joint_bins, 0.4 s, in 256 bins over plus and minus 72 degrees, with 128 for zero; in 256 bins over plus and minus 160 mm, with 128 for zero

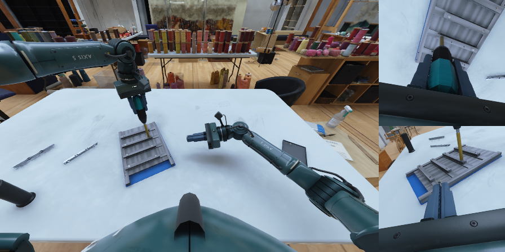R joints 40 31 -50 85 -59 55 -76, 481 -1 86, -1 98 -21, 100 0 -4, 2. L joints 111 33 -110 77 -71 86 -105, 545 203 194, 0 0 -100, -57 82 0, 33. Torso joints 314. Base. Head 0 42. Camera 112 0 489, 74 0 -67, 0 -100 0

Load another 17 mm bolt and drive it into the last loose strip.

125 120 130 124 130 126 120 0 128 128 128 128 128 128 128 1 128 128 128 128 128 128
